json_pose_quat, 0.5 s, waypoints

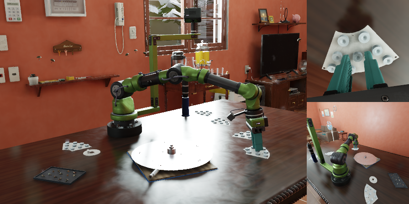R 579 249 784, 10 11 -99, -75 66 0, 25. Camera 1256 -786 1228, -77 60 -21, 62 79 -3
{"arm": {"position": [0.579, 0.249, 0.784], "rotation": [0.065, -0.412, 0.908, 0.029], "gripper": 0.025}}

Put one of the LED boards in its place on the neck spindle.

{"arm": {"position": [0.581, 0.248, 0.776], "rotation": [0.066, -0.408, 0.910, 0.028], "gripper": 0.000}}
